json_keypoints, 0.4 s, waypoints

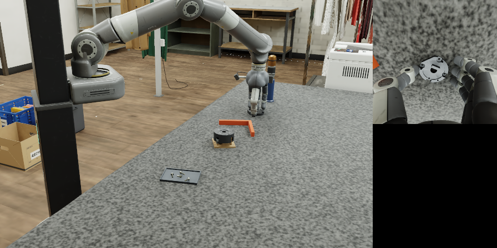R 749 -81 786, 1 1 -100, 65 76 1, 78, tips 0 -50 176, 30 52 178, 0 51 178, -30 53 178. Base. Camera -204 -1452 1339, 38 85 -36, 91 -41 0
{"arm": {"points": [748.0, -82.9, 906.3, 716.7, -118.5, 785.6, 780.9, -43.9, 787.0], "thumb": [0.0, -50.4, 175.7], "index": [30.3, 51.8, 178.0], "middle": [0.0, 51.3, 178.1], "ring": [-30.3, 52.5, 178.0]}, "base": [0.0, 0.0, 0.000]}

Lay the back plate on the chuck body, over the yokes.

{"arm": {"points": [748.4, -83.7, 904.2, 715.6, -121.4, 783.3, 783.2, -42.8, 785.0], "thumb": [0.0, -53.7, 175.9], "index": [30.3, 51.4, 178.0], "middle": [0.0, 51.1, 178.1], "ring": [-30.3, 51.0, 178.0]}}
